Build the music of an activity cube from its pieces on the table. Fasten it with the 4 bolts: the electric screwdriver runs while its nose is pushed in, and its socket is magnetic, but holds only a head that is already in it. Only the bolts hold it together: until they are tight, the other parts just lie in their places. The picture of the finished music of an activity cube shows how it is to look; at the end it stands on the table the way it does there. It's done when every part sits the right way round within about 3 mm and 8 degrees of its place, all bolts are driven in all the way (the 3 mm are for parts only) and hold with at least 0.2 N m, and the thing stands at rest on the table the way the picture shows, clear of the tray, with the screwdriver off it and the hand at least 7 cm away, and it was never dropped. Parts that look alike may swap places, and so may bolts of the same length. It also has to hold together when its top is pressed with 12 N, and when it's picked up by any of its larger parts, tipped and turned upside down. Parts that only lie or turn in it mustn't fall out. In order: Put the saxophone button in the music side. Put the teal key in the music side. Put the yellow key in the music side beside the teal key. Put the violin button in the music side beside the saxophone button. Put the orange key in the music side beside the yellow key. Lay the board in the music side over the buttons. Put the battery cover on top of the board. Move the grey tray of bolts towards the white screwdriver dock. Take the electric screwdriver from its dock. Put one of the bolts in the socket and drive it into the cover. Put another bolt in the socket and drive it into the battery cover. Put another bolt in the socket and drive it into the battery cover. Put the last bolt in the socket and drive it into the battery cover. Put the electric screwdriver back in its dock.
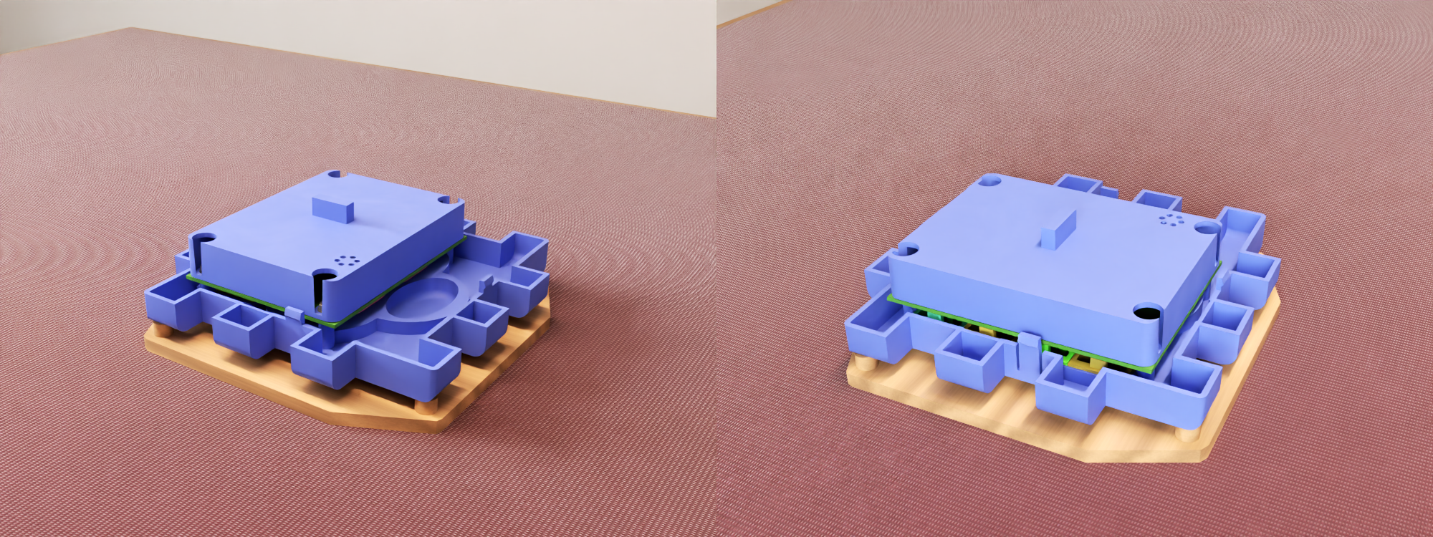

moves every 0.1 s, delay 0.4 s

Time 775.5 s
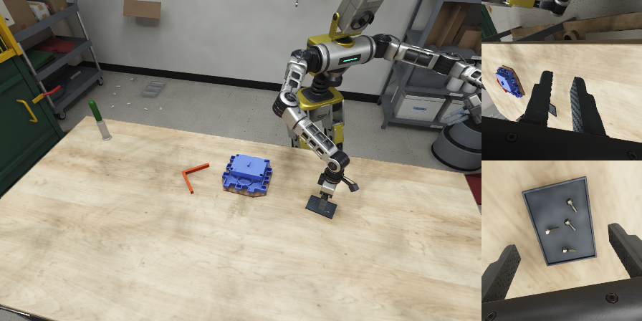C545 R585734426499600500453500412095e544654479 L721685495432572516552562441021e734649554

R500507500
R500503501
hold
hold
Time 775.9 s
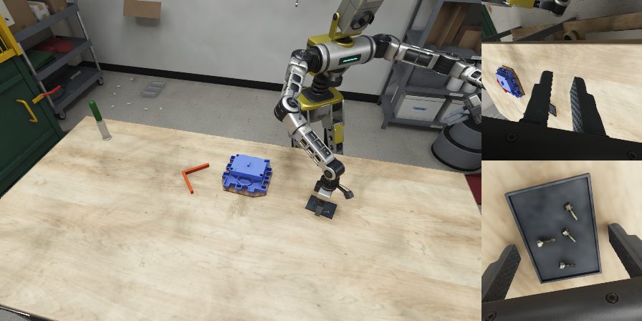C545 R585742426499600500453500412095e546658479 L722685495432572516552562441021e734649554

R500500500500500500460
R500500500500500500460
R500500500500500500460
R500500500500500500490
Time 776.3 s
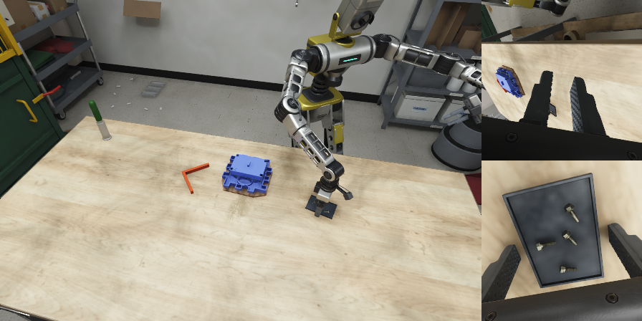C545 R585744426499600500453500412095e547659479 L722685495432572516552562441021e734649554

R500500500500500500490
R500500500500500500490
hold
hold
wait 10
